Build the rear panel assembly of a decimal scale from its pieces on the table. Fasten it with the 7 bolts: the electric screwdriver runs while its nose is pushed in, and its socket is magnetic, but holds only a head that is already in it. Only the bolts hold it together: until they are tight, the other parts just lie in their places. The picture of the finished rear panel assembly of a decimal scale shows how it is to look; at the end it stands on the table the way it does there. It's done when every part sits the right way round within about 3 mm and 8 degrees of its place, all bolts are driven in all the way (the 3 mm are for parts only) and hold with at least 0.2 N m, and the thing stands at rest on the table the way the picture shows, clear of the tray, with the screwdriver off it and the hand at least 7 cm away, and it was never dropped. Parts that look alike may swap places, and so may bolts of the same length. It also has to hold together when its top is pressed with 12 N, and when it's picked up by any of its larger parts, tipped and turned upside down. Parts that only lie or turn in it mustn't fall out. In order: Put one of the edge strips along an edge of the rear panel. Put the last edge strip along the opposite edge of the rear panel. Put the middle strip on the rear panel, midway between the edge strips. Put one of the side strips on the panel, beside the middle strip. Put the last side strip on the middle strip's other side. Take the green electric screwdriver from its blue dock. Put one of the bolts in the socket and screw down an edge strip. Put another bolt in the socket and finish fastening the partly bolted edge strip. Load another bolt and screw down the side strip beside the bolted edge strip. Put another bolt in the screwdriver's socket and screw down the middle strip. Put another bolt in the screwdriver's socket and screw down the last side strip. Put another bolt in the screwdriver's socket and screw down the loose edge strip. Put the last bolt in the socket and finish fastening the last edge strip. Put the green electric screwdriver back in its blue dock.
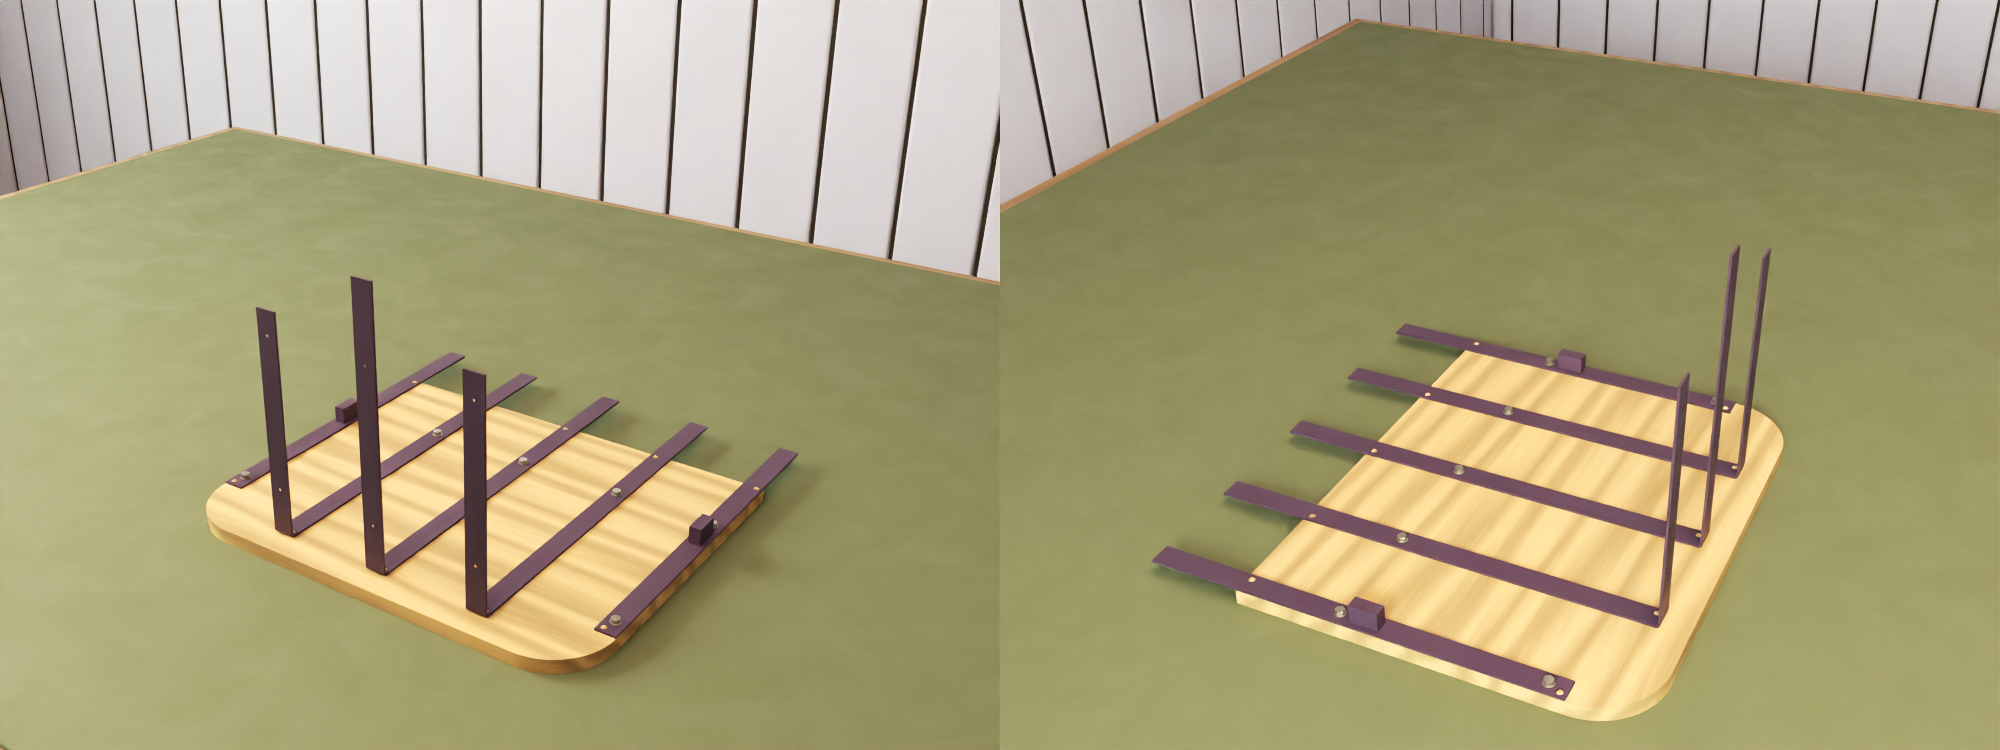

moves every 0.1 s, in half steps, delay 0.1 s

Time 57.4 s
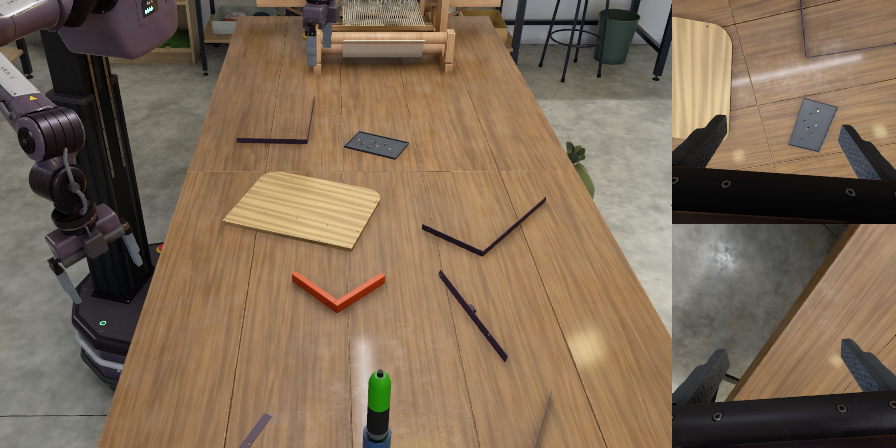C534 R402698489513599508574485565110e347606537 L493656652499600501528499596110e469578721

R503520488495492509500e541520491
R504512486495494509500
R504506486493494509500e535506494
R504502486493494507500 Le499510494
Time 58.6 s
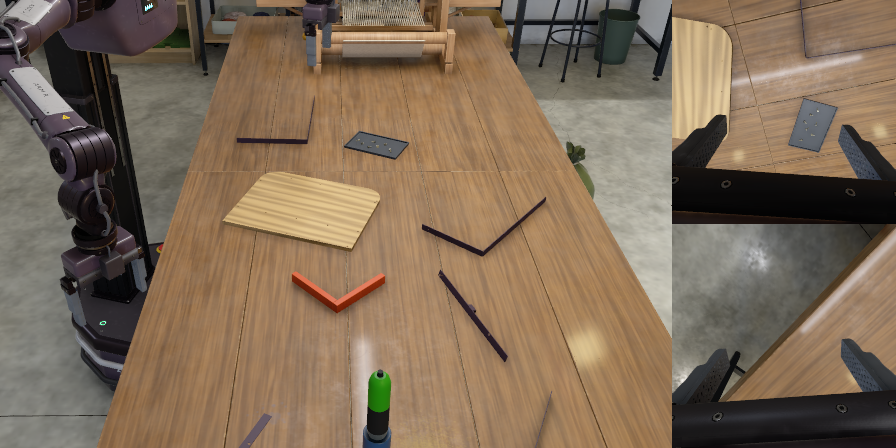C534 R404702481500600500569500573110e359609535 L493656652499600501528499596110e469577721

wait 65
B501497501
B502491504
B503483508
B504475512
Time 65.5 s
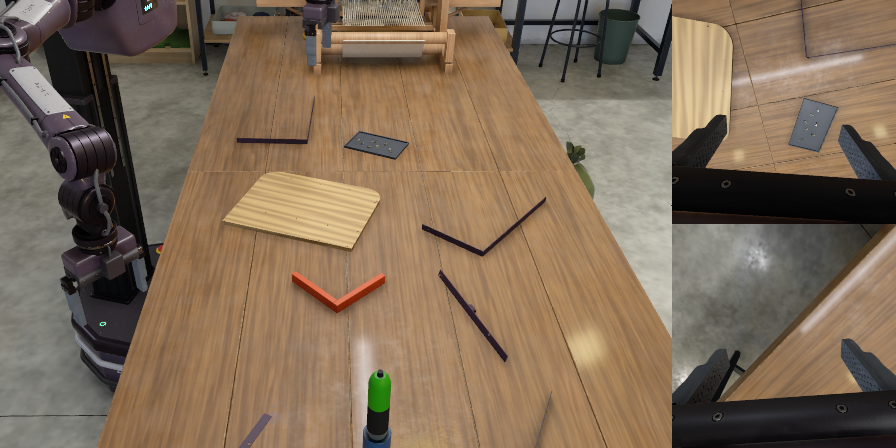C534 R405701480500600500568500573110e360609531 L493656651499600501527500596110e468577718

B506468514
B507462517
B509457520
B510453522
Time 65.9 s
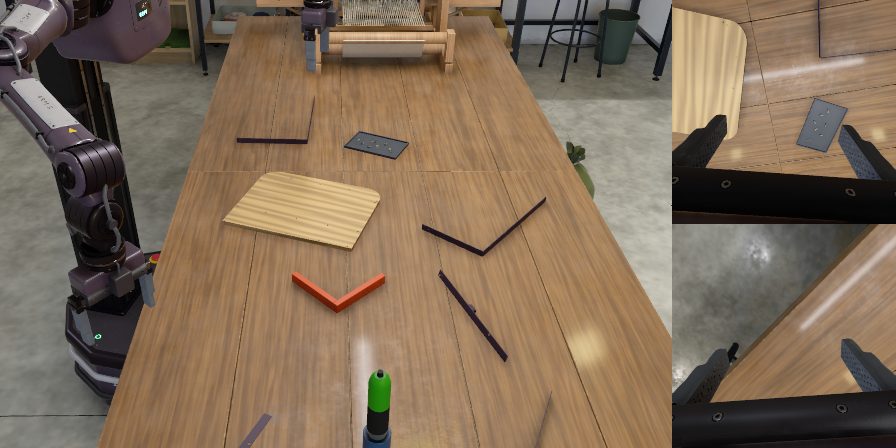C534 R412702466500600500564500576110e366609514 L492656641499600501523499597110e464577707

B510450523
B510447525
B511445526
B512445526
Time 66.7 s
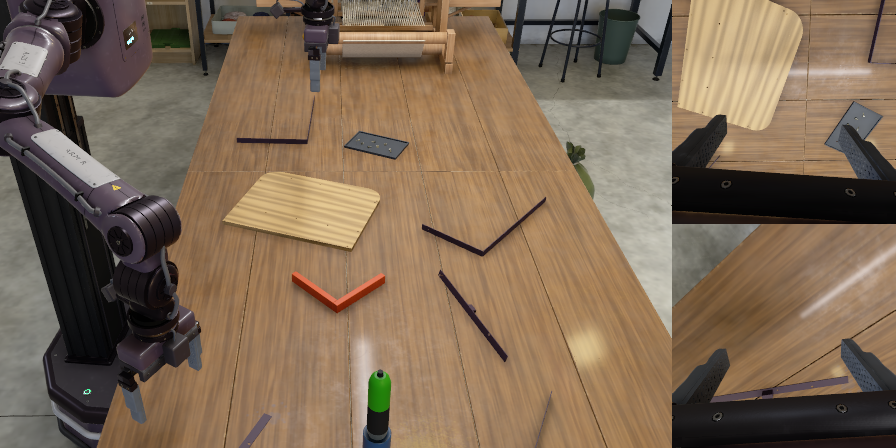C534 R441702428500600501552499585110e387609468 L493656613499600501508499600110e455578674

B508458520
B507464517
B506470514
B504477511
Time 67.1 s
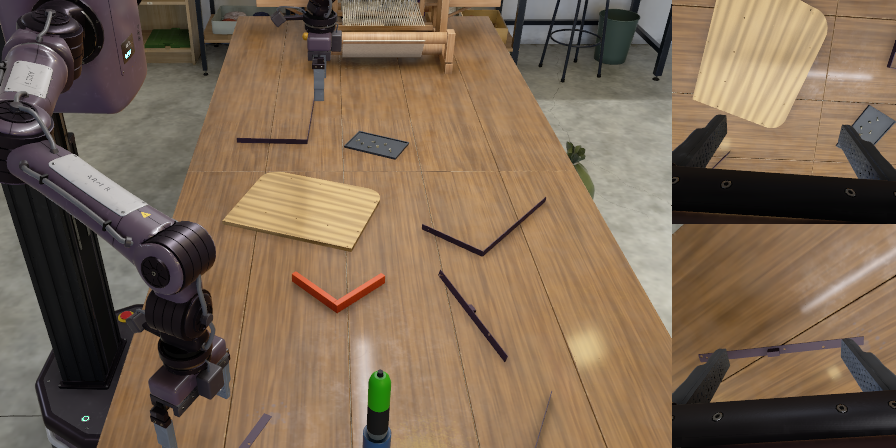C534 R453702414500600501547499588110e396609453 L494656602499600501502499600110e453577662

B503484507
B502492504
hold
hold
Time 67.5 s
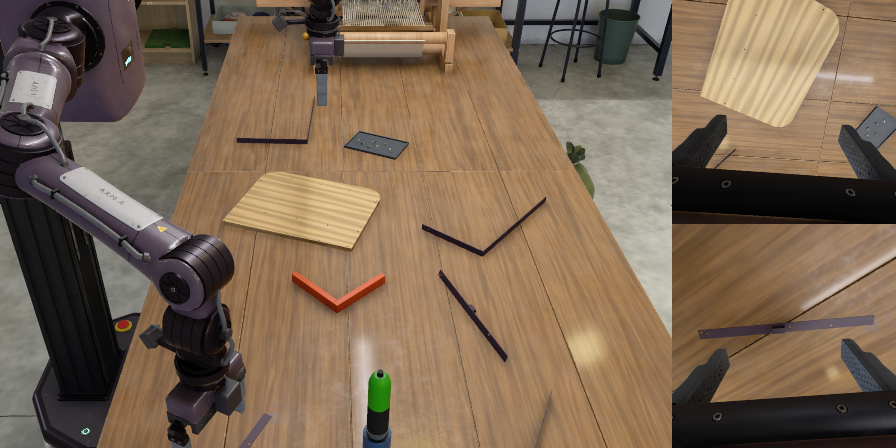C534 R457702410500600501545499589110e399608449 L495656599499600501500499600110e452577659

hold
hold
hold
hold
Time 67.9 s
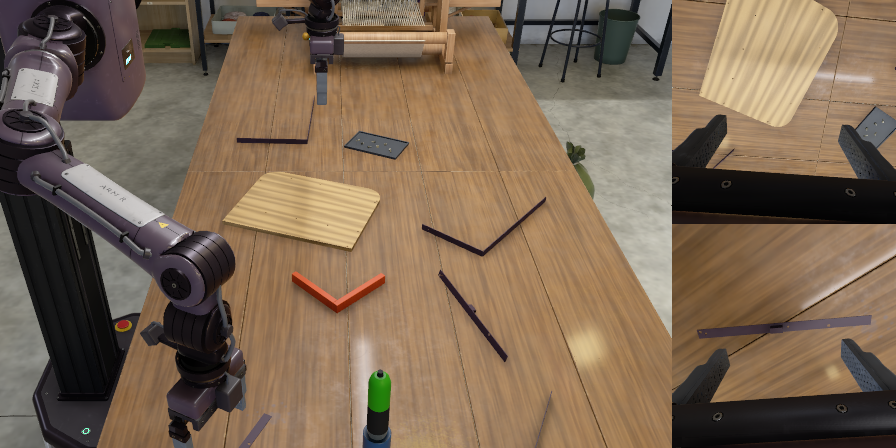C534 R457702411500600500545500589110e399609449 L495656600499600501500499600110e453577659

hold
hold
hold
hold
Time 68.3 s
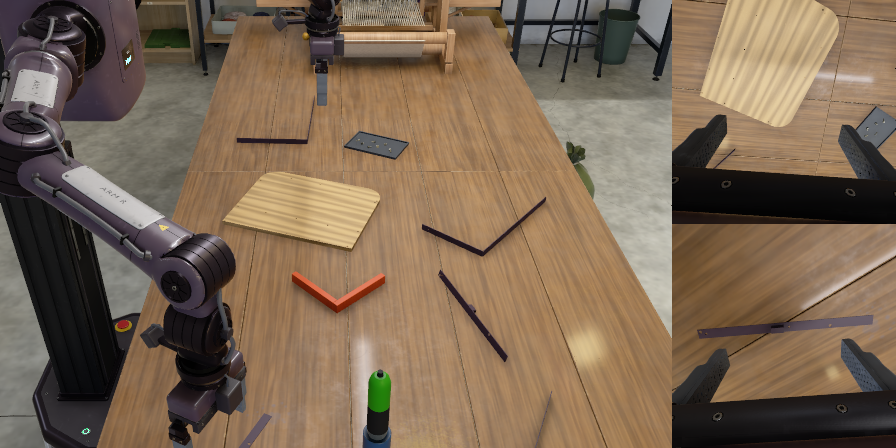C534 R457702410500600500545500589110e399609449 L495656599499600501500499600110e453577659

hold
hold
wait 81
R498502502500500500468
R496522498
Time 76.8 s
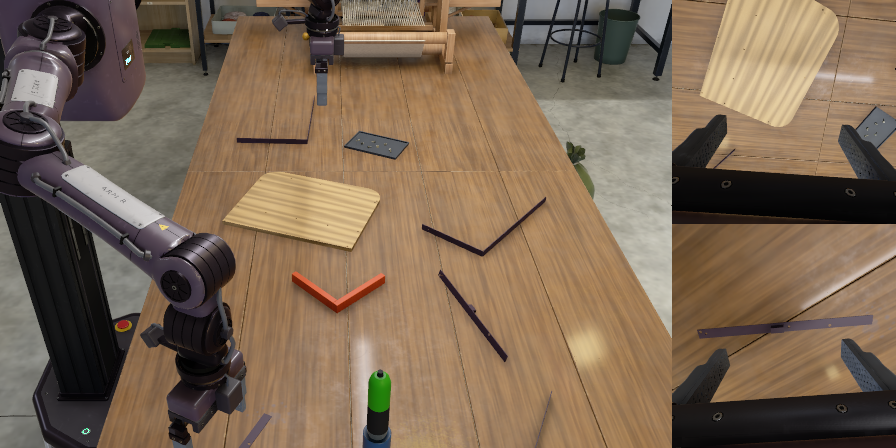C534 R457702410500600501545500589110e399609449 L495656599499600501500499600110e453577659

R495544495500500500460
R495556493498500500460
R497558494498500500460
R496552496498500500460
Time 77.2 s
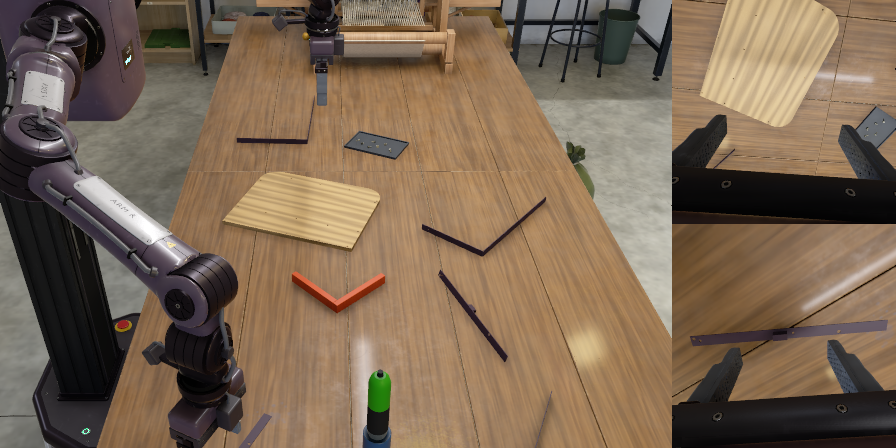C534 R457712409500600500545500589069e404613451 L495656599499600501500499600110e453577659

R496542498500500498470
R498532502500500498500
R498524504
R498512502
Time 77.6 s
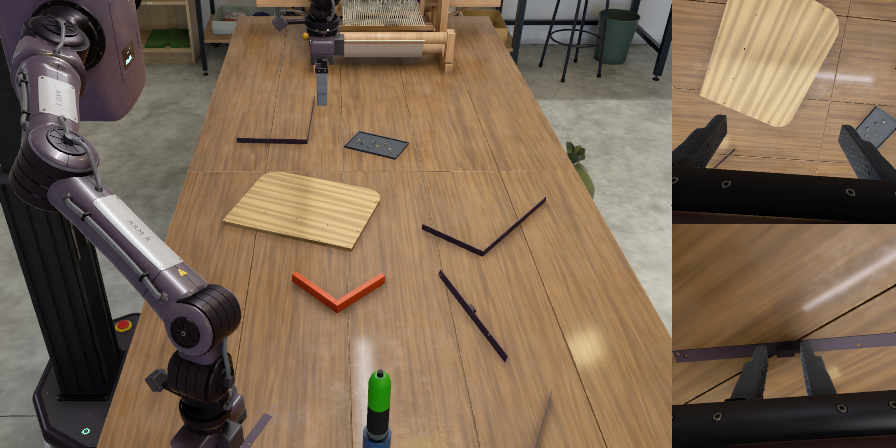C534 R457722408500600500545500589032e407617452 L495656599499600501500499600110e453577659

hold
hold
R500496504500500500468
hold
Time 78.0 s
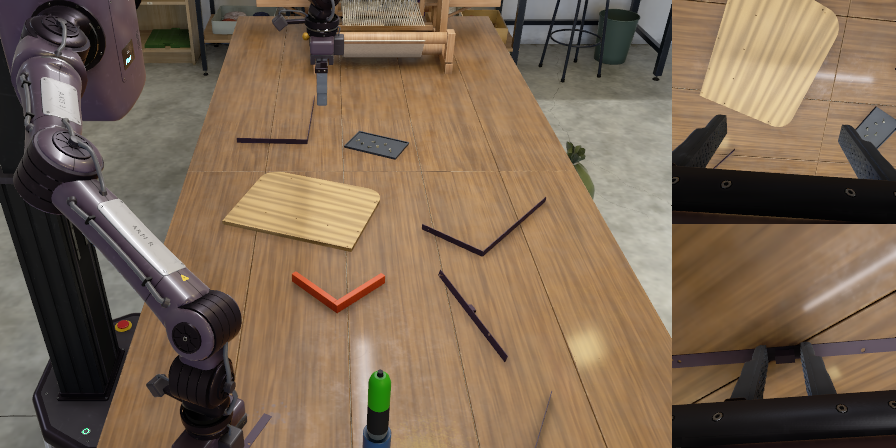C534 R457723408500600500545500589032e408617452 L495656599499600501500499600110e453577659

hold
hold
hold
R496498502
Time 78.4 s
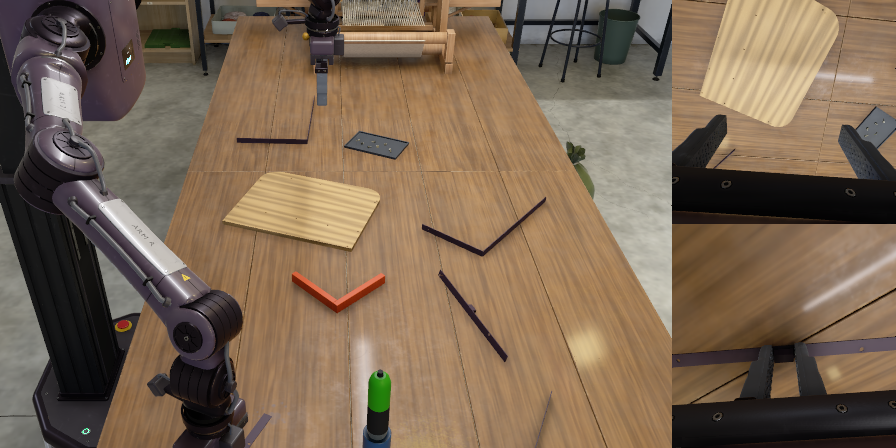C534 R457723408500600500545500589017e408617452 L495656599499600501500499600110e453577659

hold
hold
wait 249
R498496504
R498478504
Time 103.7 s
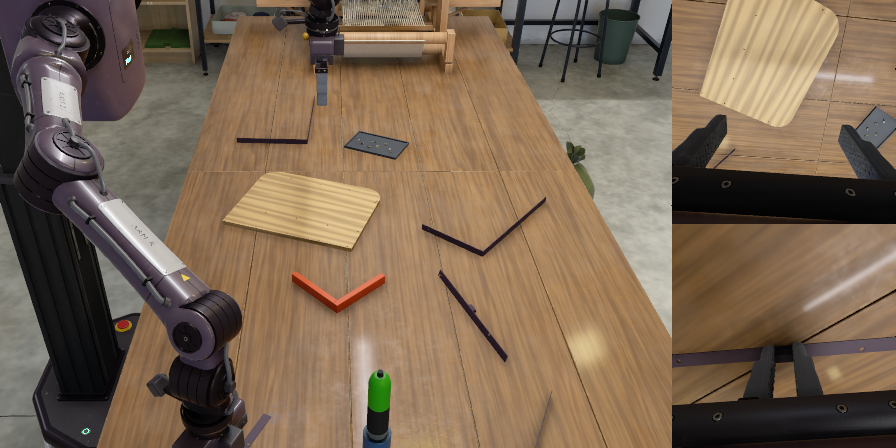C534 R457723408500600500545500589017e408617452 L495656599499600501500499600110e453577659

R500452504
R501444526500488500500
R505450557500470500500
R510466584500456500500
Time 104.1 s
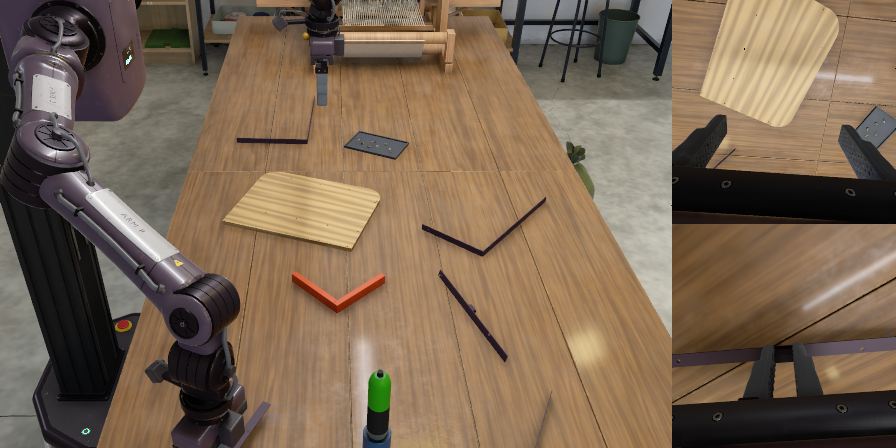C534 R457714412500600500539500592017e400611450 L495656599499600501500499600110e453577659

R514484602500448500500
R516498609500444500500
R517500611500442500500
R517498611502442500500
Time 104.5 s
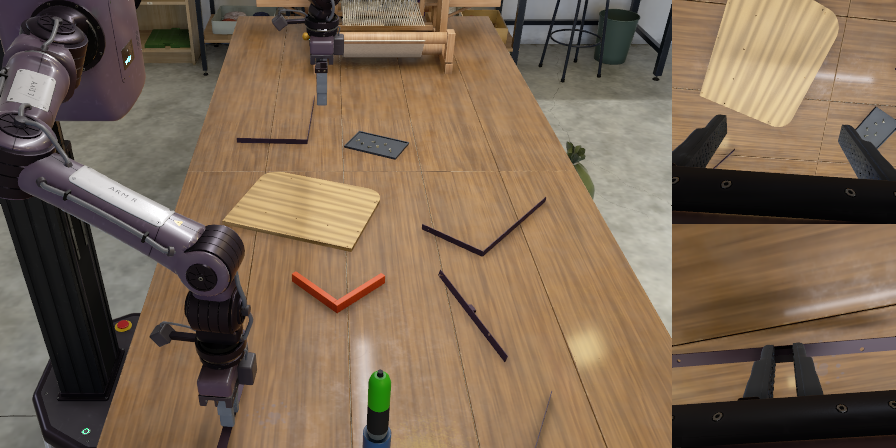C534 R461711434500600500499500600017e396609449 L495656599499600501500499600110e453577659

R515496611502442500500
R515498611500442500500
R515498612500442500500e534504506
R514496608500444500500
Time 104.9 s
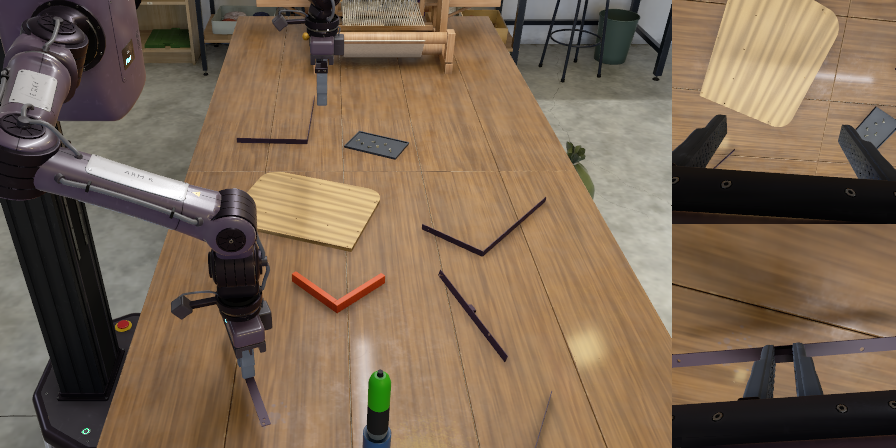C534 R465711458500600500456500590017e399610449 L495656599499600501500499600110e453577659

R514494606500444500500
R514498608502442500500
R517498611502442500500
R515498612500442500500e570512524
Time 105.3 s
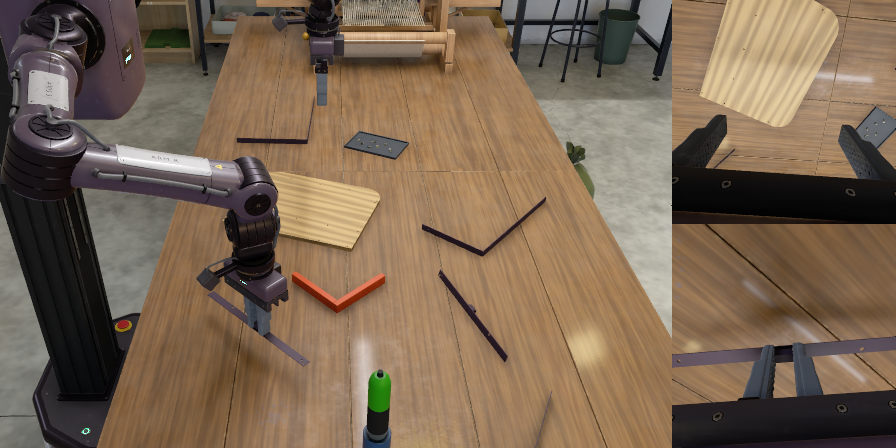C534 R468711482500600501421500562017e409613452 L495656599499600501500499600110e453577659

R515496611500444500500
R518494609500444500500
R515496611500442500500
R514498608500442500500
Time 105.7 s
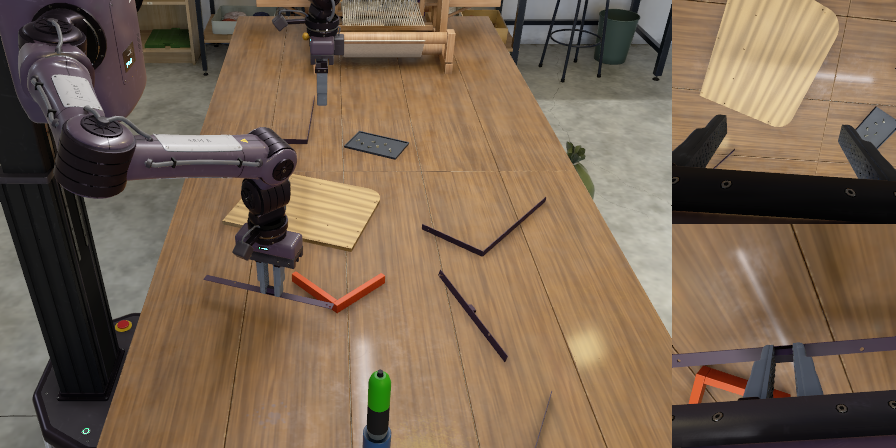C534 R472711506500600501402500522017e425615460 L495656599499600501500499600110e452578659

R514496608500442500500
R516498607500444498500
R516500605500446498500e574492573
R513498596500450500500
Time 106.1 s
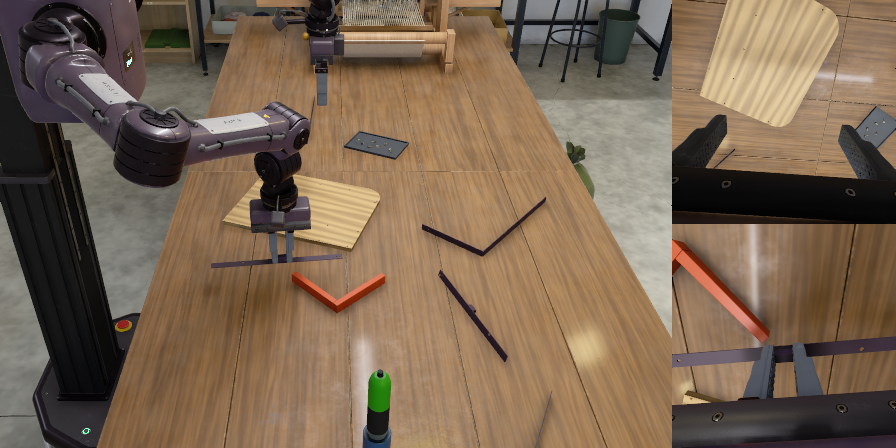C534 R476711529500600500402500478017e441616473 L495656599499600501500499600110e453578658

R512496586500456500500
R508498573500462500500e541498559
R507496563502466498500
R504498551502472498500
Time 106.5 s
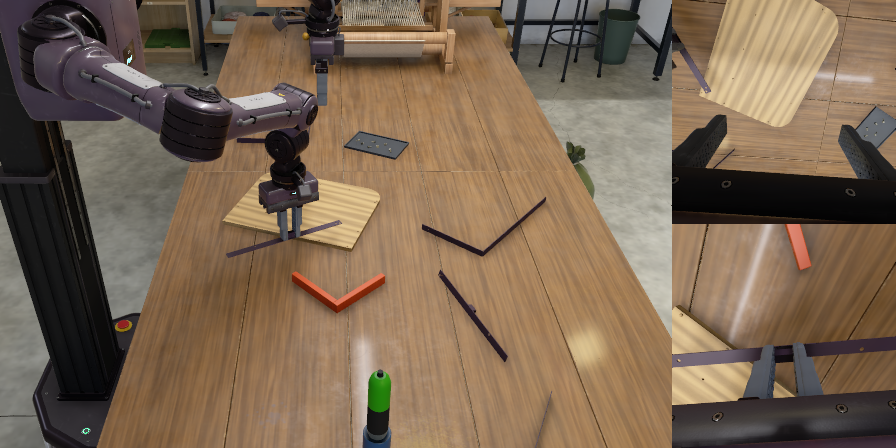C534 R479710547500600500415500447017e450616486 L495656600499600501500499600110e453578659

R504498539500480500500
R501498522500488500500
R499498508
hold
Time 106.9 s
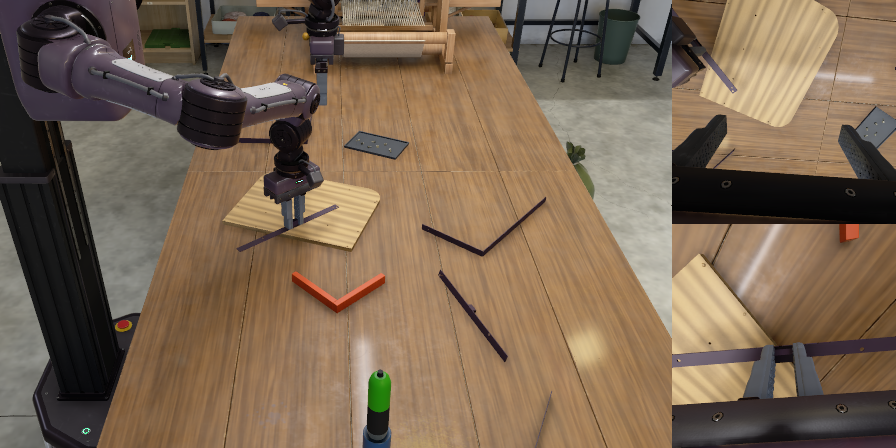C534 R479711554500600501423500436017e453616491 L495656600499600501500499600110e453577659

hold
hold
hold
hold
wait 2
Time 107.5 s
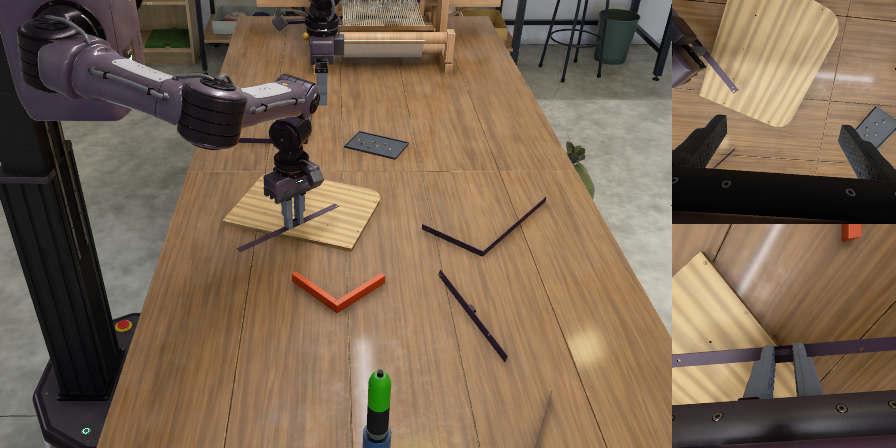C534 R479711554500600501423500437017e453616491 L495656600499600501500499600110e453577659

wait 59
B502496506
B506488517
B511477532
B515468545
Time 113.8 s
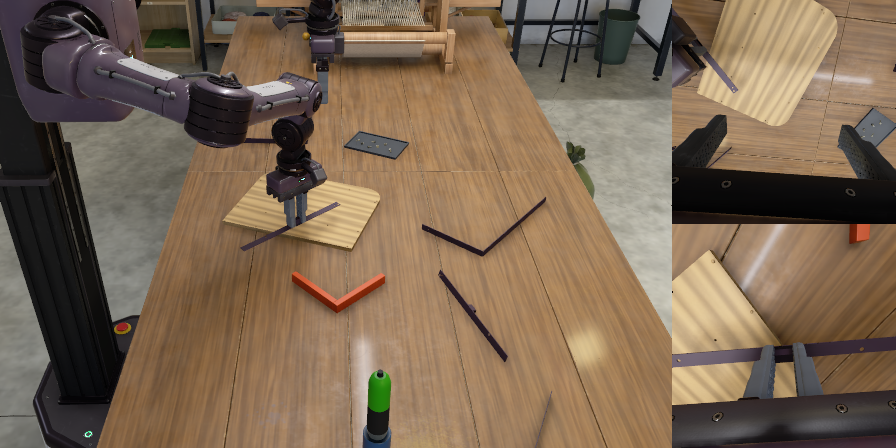C534 R483710556500600500426500433017e460616490 L496656602499600500495500600110e451578658

B519461556
B522456563
B525452569
B526451572
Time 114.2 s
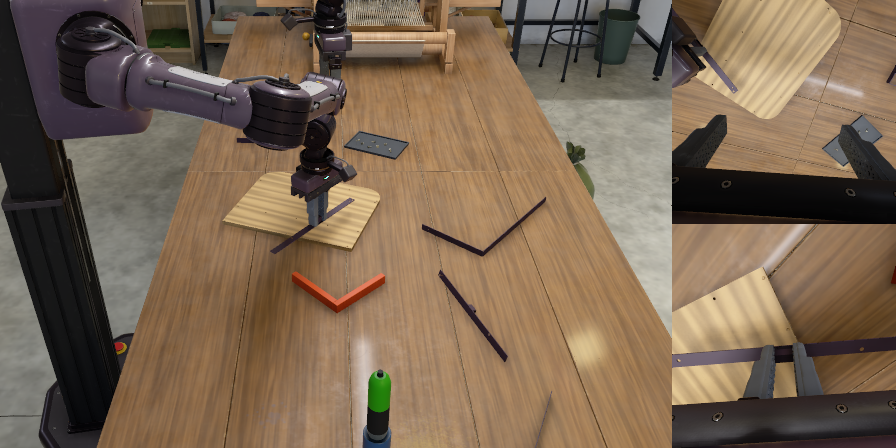C534 R495711558499600501440500420017e485616490 L500656606499600500476499597110e445578653

B525451571
B523454566
B521459560
B518466550
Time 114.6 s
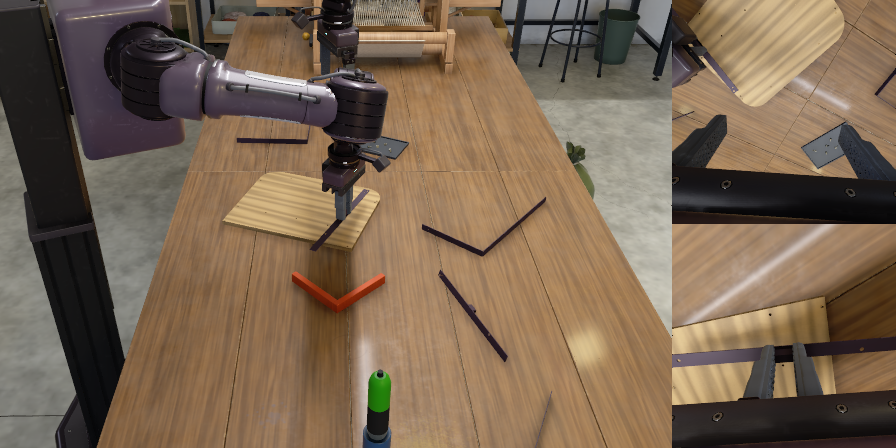C534 R509711564499600501458500409017e512616496 L503656612499600500457499590110e439578647

B513474538
B508483525
R496496502 B503493511
hold
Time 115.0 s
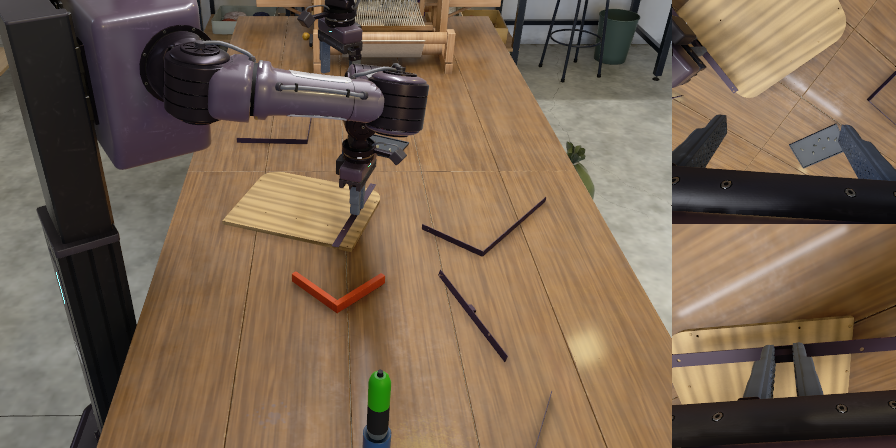C534 R513711568499600501466500406017e522616500 L504656615498600500449499586110e437577645

hold
hold
hold
hold
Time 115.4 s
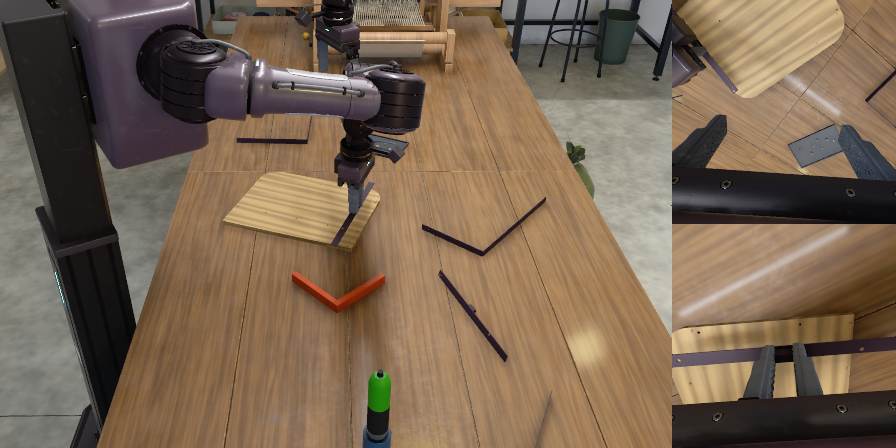C534 R513710568499600501465500406017e522616500 L503656615499600500449500586110e437577645

hold
hold
hold
hold
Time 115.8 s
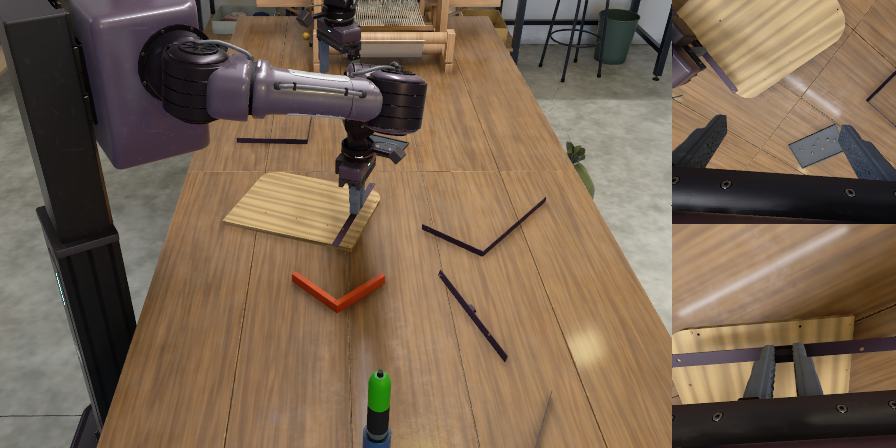C534 R513710568499600501465500406017e522616500 L504656615499600500449499586110e437577645

hold
hold
hold
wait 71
R498508498
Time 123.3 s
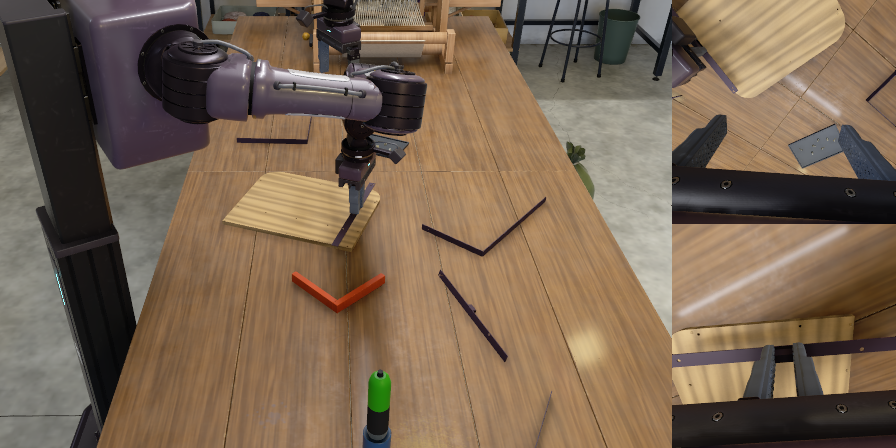C534 R513710568499600501465500406017e522616500 L504656615499600500449499586110e437577645

R499520494
R497528494
R496528496500500498500
R498522498
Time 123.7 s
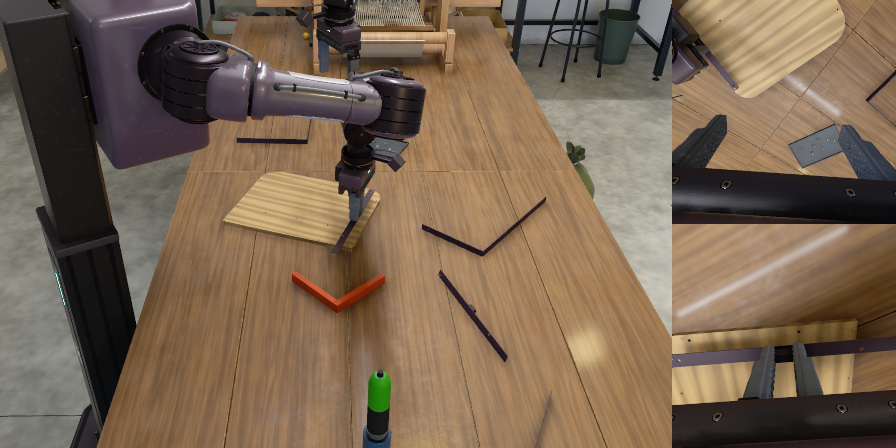C534 R513716567500600500465500406017e521619500 L504656615499600500449499586110e437578645

R498516498
R498508498
R498502500
hold
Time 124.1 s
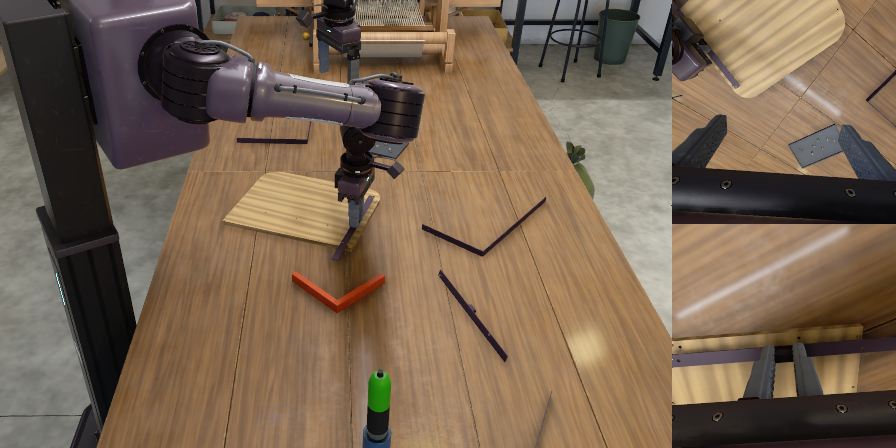C534 R513719567500600501465500406017e521620500 L504656615499600500449499586110e437577645

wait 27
R500498498
R504500496
R509502495
R511502495
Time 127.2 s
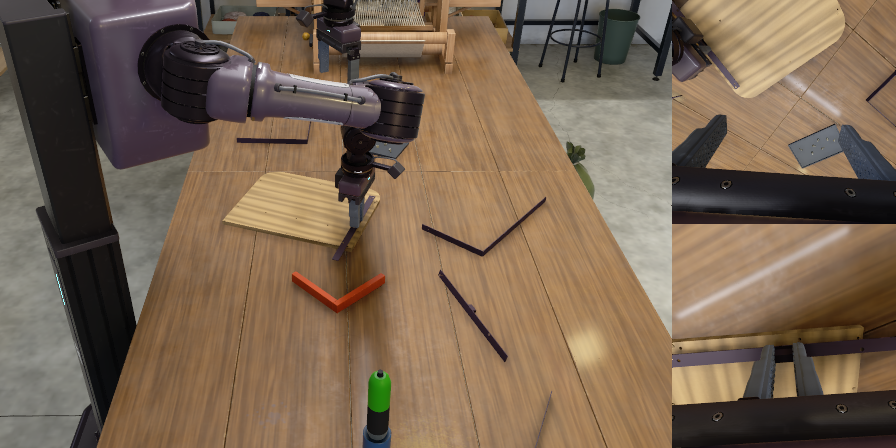C534 R514719567500600501466501406017e521620500 L504656615499600500449499586110e437577645

R509500495
hold
hold
R498498500
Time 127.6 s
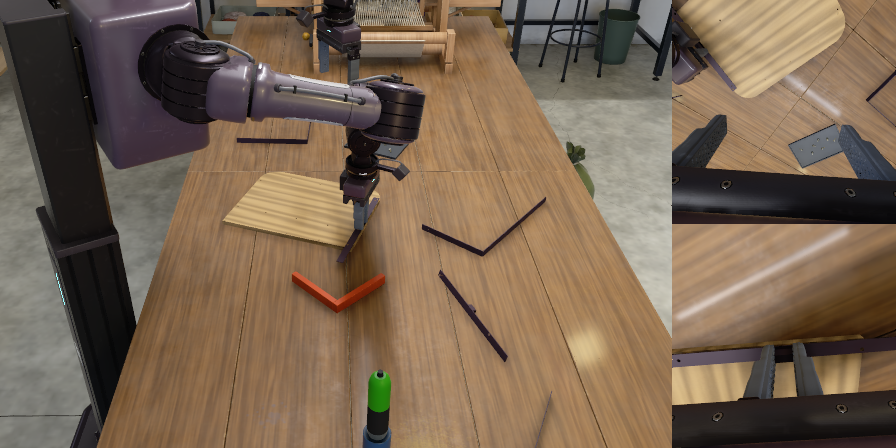C534 R515719566500600500465500406017e521620499 L504656615499600500449499586110e437577645

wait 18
R498500500
R498506502
R498510502
hold
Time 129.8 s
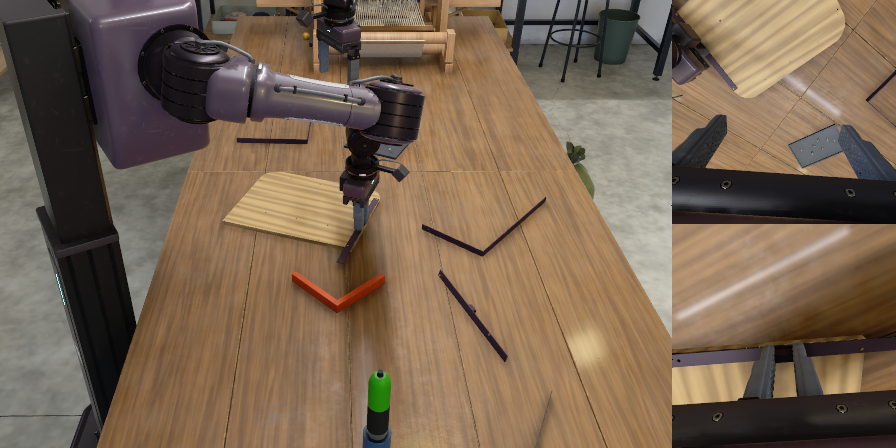C534 R515721567500600500465500406017e521620500 L504656615499600500449499586110e437577645

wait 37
R500502500500500500515
R500502500500500500513
hold
hold
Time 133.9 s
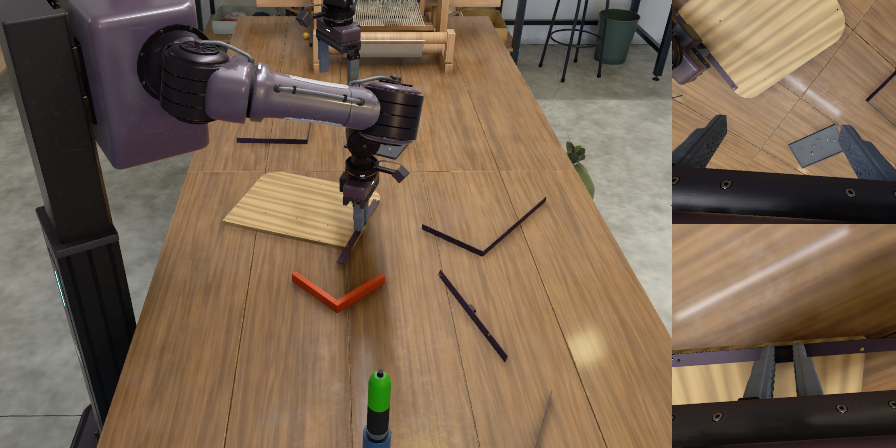C534 R516721567500600500465500406029e521621500 L504656615499600500449499586110e437578645

R496500498
hold
hold
hold
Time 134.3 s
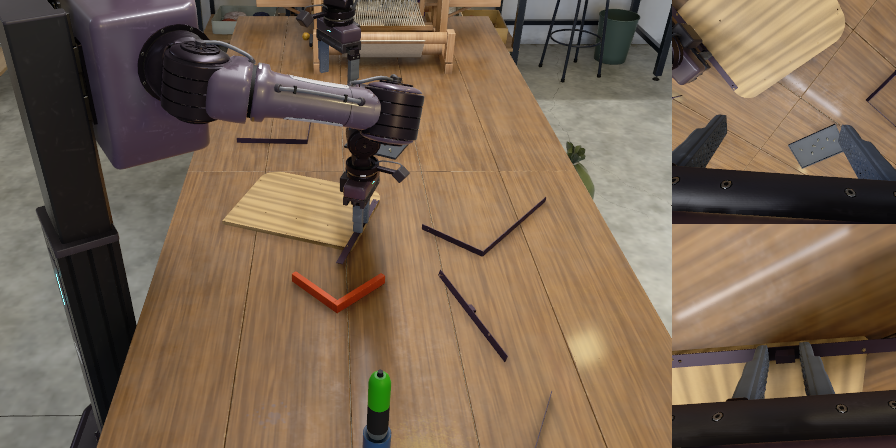C534 R515721567500600500465500406030e521621500 L504656615499600500449499586110e437578645

hold
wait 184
R498488500
R498464500
R505446489500504500500
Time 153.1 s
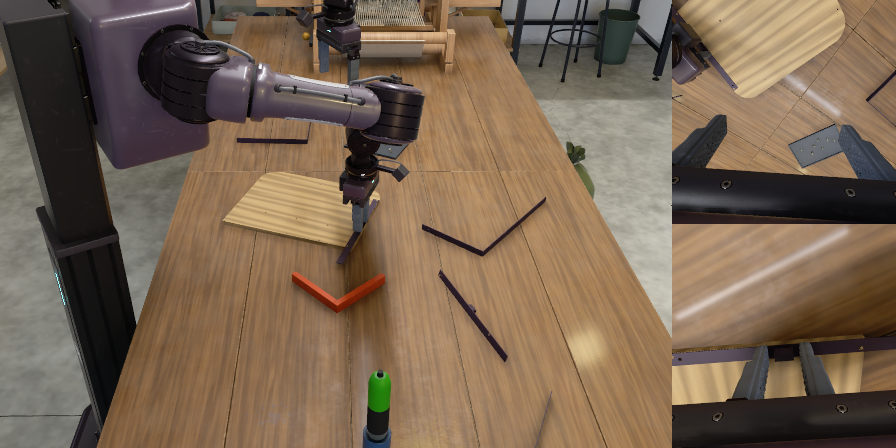C534 R515717567500600500465500406030e521619500 L504656615499600500449499586110e437578645

R518442466500510500500
R531450443500516500505
R543466424500522500500
R550478415500526500503e495480423
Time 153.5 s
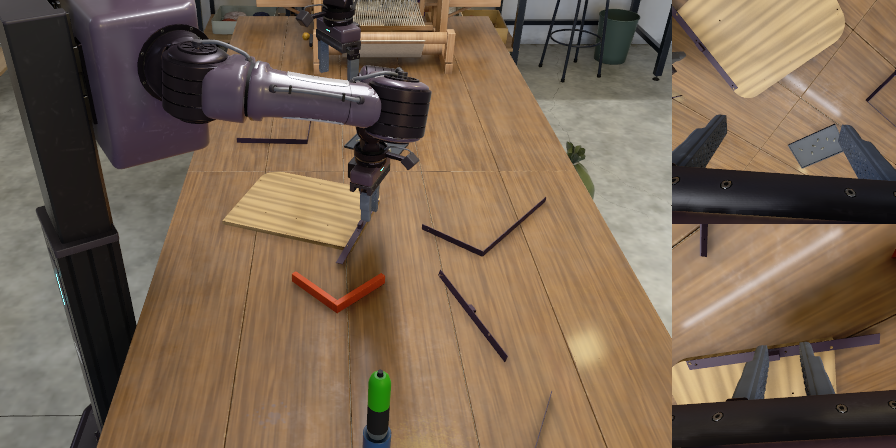C534 R522707555500600500455500411030e522614486 L504656615499600500449499586110e437577645

R553480411500526500500
R551480411500526500500
R551482411500526500500
R551482411498526500500
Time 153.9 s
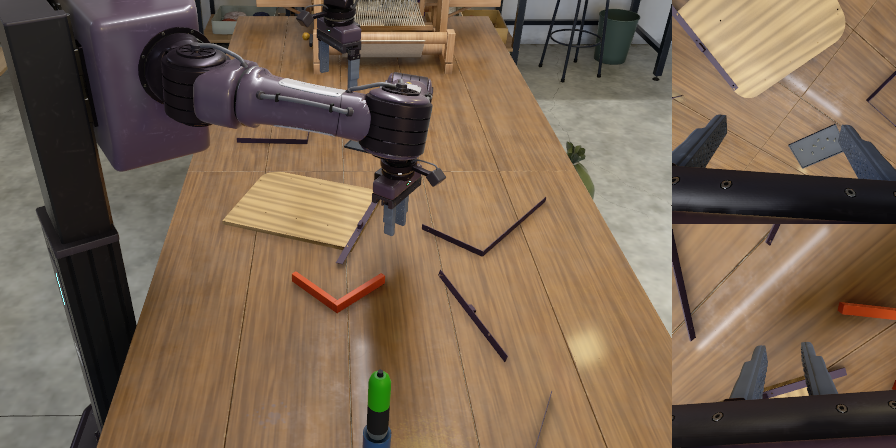C534 R534703536500600501437501422033e518610468 L504656615499600500449499586110e437578644

R551482411498526500500e476484445
R550480413500524500503
R552480413500526500500
R550482413500526502505
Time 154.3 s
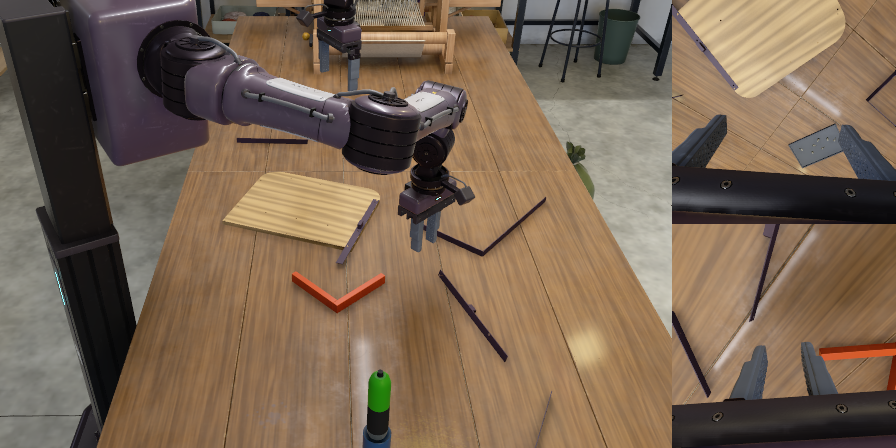C534 R546699516500600501423500436036e512607455 L504656615498600500449499586110e437577645

R550480413500526500500
R550480415498526500500
R548480417498524500500
R545482423500522498500
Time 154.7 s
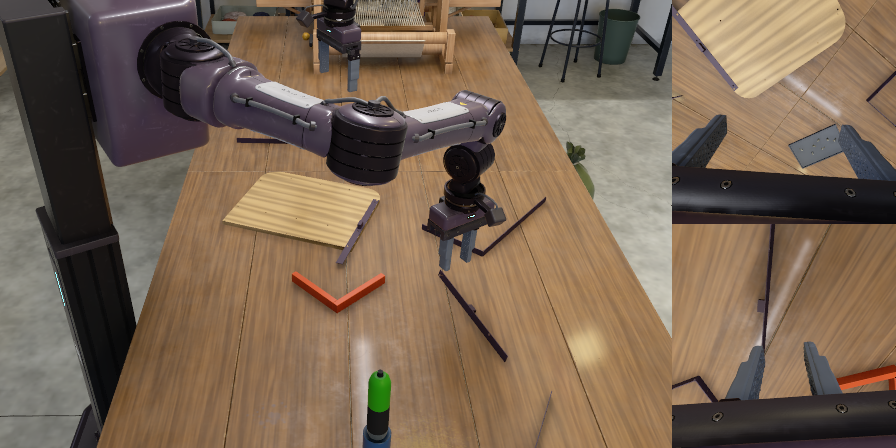C534 R558695497499600500412499452038e507606448 L504656615499600500449499586110e437577645

R540484430500520498500
R535486440498518500505
R530488449498516500500
R520498464500512500500
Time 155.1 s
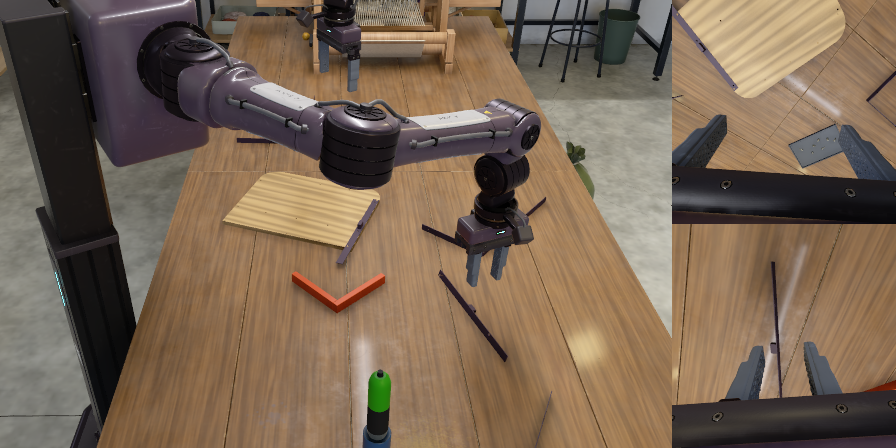C534 R566693483500600501406500465043e506606446 L504656615499600500449499586110e437577645

R508514481500506500497
R501520492
hold
hold
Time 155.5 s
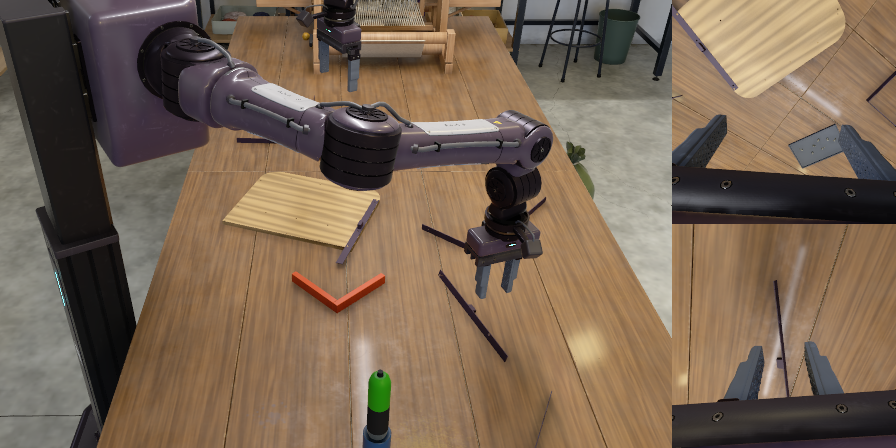C534 R568696480499600501405499468040e506607446 L504656615499600500449499586110e437577645

hold
hold
hold
R498498502
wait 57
R498502502500500500496
